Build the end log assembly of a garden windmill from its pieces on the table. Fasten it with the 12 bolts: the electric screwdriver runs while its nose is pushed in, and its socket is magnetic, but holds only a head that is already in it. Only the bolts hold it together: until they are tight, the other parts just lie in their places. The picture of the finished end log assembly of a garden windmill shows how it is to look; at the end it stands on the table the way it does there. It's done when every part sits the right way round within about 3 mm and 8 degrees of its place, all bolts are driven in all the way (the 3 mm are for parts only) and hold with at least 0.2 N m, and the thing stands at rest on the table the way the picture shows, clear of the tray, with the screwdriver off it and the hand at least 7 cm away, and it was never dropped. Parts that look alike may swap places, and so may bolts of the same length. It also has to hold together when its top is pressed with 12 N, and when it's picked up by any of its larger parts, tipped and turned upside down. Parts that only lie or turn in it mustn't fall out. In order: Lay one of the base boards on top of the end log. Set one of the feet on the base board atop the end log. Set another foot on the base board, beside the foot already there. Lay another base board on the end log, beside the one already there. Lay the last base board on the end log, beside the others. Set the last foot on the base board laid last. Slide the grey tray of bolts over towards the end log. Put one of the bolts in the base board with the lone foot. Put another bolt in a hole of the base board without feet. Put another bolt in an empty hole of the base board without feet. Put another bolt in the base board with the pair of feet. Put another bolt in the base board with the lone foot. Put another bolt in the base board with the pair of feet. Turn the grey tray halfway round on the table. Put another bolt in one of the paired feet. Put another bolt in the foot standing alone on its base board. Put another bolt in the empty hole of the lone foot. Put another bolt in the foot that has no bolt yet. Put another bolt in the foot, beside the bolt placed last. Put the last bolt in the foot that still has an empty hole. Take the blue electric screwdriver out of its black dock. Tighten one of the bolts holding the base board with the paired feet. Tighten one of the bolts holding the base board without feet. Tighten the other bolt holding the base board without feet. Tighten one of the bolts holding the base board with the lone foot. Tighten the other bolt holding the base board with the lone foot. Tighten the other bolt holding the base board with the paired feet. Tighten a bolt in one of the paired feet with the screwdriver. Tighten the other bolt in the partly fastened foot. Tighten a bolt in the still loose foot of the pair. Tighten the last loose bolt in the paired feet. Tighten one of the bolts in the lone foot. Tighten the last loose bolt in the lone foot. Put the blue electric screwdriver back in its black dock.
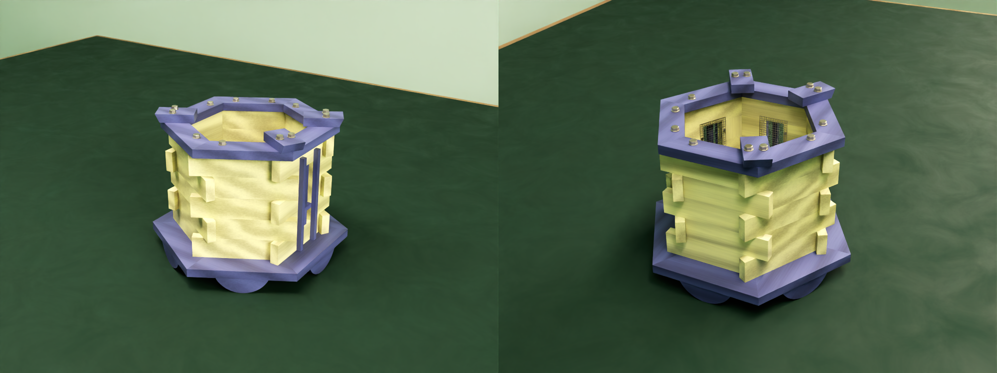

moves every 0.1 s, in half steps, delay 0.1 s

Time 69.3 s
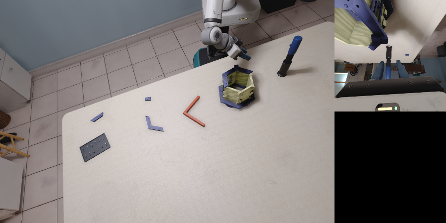C558 R569691432570571510475512596035e544593502

R589494555481458515500
R589494555480458517500
R589494555480458517500
R588494552479458514500
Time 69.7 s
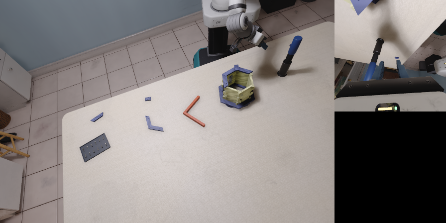C558 R589690444556581519445520581035e557586510

R588494552479458514500
R588496552481458515500
R584502550481458515500
R580512546481458515500
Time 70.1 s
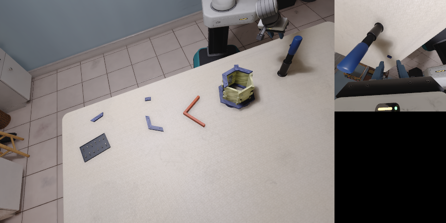C558 R609689455540589521420523556035e568582518

R575526543479460514500
R569540540479460514500
R566556538481458515500
R562568537481458515500
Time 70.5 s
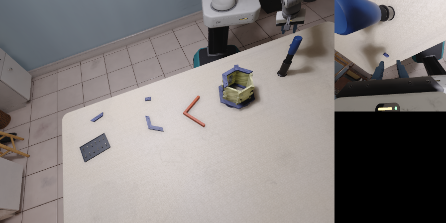C558 R625695465524596517405519525035e579583521

R561574534479458514500
R558574532479460514500
R554572530482462513500
R550568526483466511500
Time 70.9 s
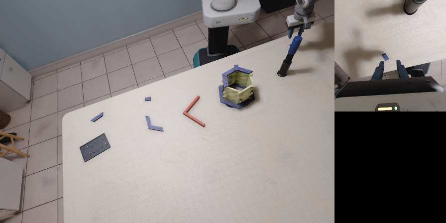C558 R639711472508599507401509493035e593589520

R539556520486472509500
R528542515490480506500
R516528508494488504500
R509518505
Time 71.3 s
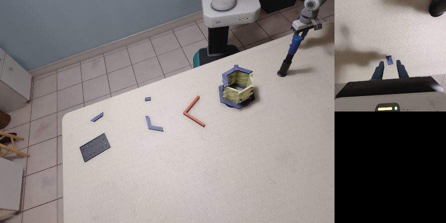C558 R647722477501600499403501474035e602594520

hold
R500502500500500500500
hold
hold
hold
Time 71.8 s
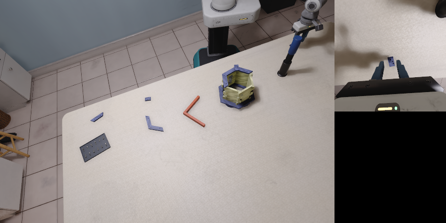C558 R648724477501600499404501473035e603594519

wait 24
R500500500504498502500
R501502503509498505500
R499504502519498507500
R497506505528496510500
R496508507537494512500
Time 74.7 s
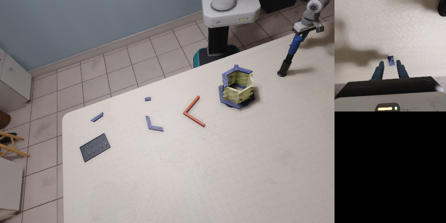C558 R647725478497600509404499471035e605598515

R495510509544492516500
R496510507547492518500
R496508507549492518500
R495508509545494517500
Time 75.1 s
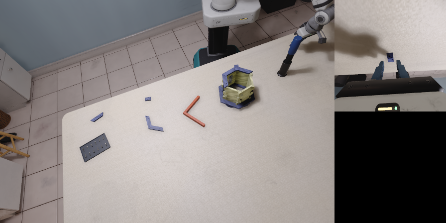C558 R647727479484591539406498465035e610612505

R496510507539494516500
R497510505530496511500
R498510504523496507500
R496506503513498505500
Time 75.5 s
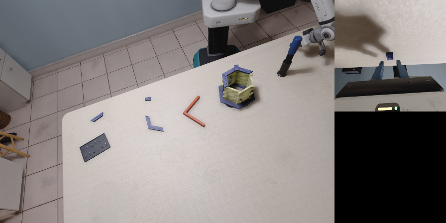C558 R646730481474575561408499461035e614626498

R499506502
R500502500502500501500
hold
hold
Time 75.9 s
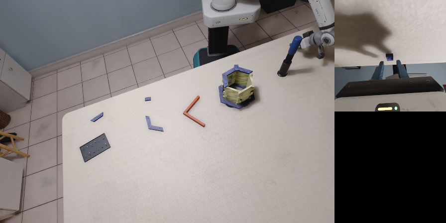C558 R646731481472572564408499461035e615628497

hold
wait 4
R500502500
R500504500
R500506500
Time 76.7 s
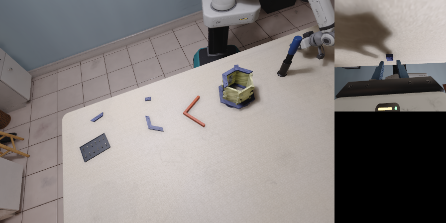C558 R646731481472572564408499461035e615628497

R499510502
R499512502
R500510500
R500508500
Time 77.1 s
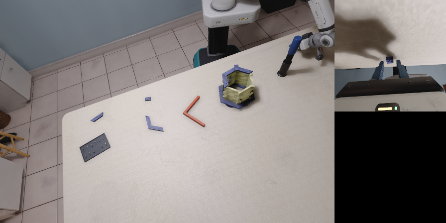C558 R646733481472572564408499461035e615630496

hold
R499502502
R500500500500500500477
hold
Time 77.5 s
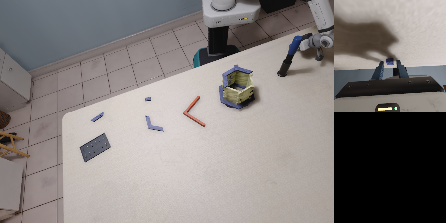C558 R646734481472572564408499461035e615630496

hold
hold
hold
hold
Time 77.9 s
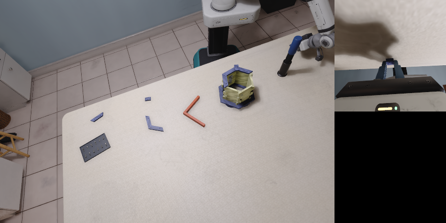C558 R646734481472572564408499461020e615630496

R500500500500500500491
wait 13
R500498500
R500494500
R500490500
R500484500
R502480501495504502500
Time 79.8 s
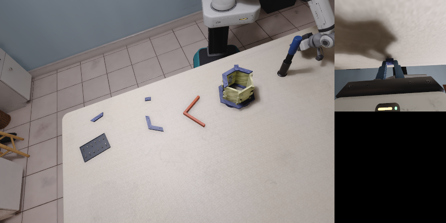C558 R646733481472572564408499461020e615629497

R502478501489508503500
R504478502480516508500
R504480500469524511500
R504484500459530515500
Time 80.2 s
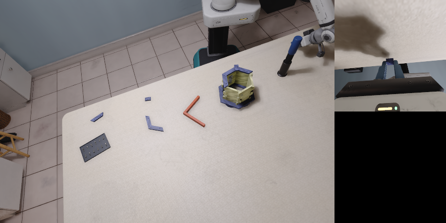C558 R646728481474577558405491470020e613620501

R504486500451536520500
R504488500446540522500
R503488499443542523500
R503492499442544522500
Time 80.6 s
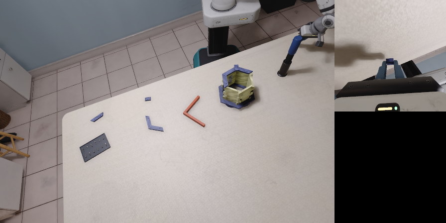C558 R647726480475591533404472503020e612608511

R504496497443544520500
R501500498444542521500
R501504498443542523500
R500508500443542523500
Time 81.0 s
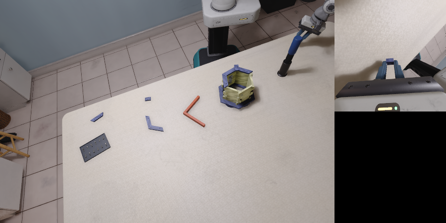C558 R646725479466594503417468546020e615603520

R500512500443544523500
R498512499444542521500
R497512501447540520500
R498512504452536518500
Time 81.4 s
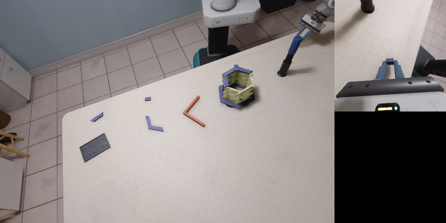C558 R646726479449583480441483579020e624609525

R498516504461530514500
R499516502472520510500
R497514501483512507500
R499512502492506503500
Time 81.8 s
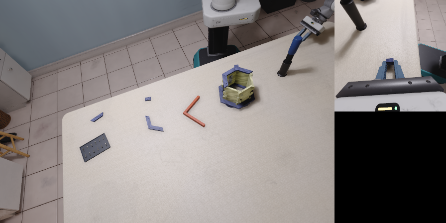C558 R645729479436572471459500591020e630616526

R500508500
R500504500
hold
R500502500500500500500
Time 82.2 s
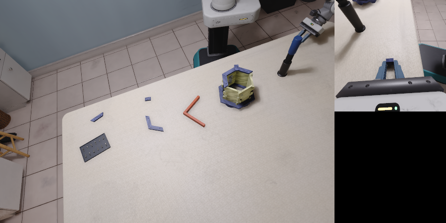C558 R645730479435570471460502592020e631617526

hold
hold
R500502500500500500515
hold
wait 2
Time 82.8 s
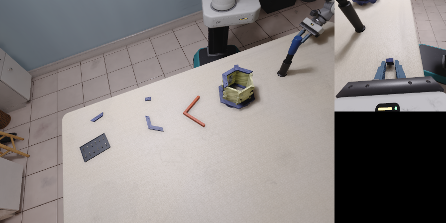C558 R645731479435570471460501592034e631618526

hold
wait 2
R500498500501500498500
R500496500502500496500
R498494499505500489500
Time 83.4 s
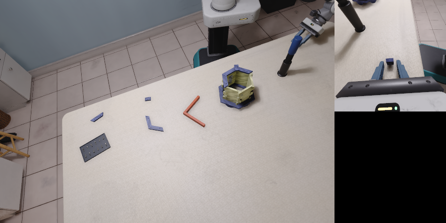C558 R645730479436571471460502592035e631617526

R497494501508500480500
R498496499514500469500
R496498498517500462500
R496498498519502458500
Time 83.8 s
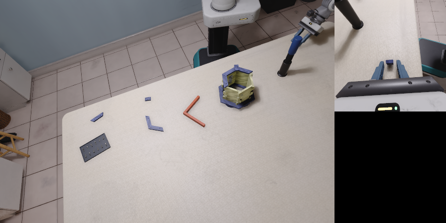C558 R645730479449583477460501592035e623608524

R497498501521502455500
R497498501521500455500
R498496499521500455500
R498496499521500455500
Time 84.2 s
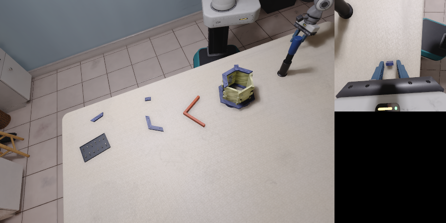C558 R644730479479597491461500592035e610598521

R498498499519500454500
R497500501519500454500
R498500499521500455500
R498502499521500455500
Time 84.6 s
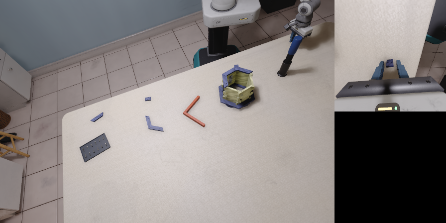C558 R643730479513599505461500592035e599595515

R500502500522500453500
R500500500520500452500
R499498497519500454500
R499496497518500457500
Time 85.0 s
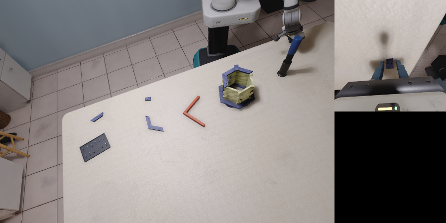C558 R642731478544587519461499592035e592598505

R499496497514500464500
R500498500510500476500
R500498500506500485500
hold
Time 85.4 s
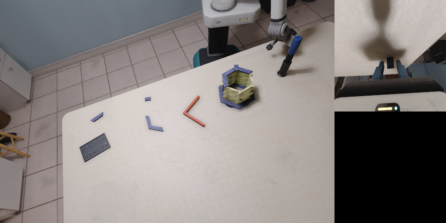C558 R642731478563573527461500592035e588603499

hold
hold
hold
hold
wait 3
